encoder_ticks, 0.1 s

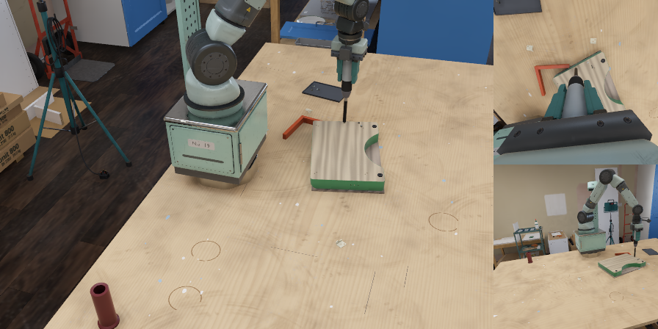R joints -34 32 16 115 -14 33 154, 298 290 961, 0 3 -100, 100 -9 0, 32. Camera 557 -1236 1749, -30 76 -58, 94 34 -5
1667,2414,2232,3358,1893,2426,3799,32

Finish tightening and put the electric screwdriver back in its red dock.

1665,2415,2230,3359,1892,2424,3800,0
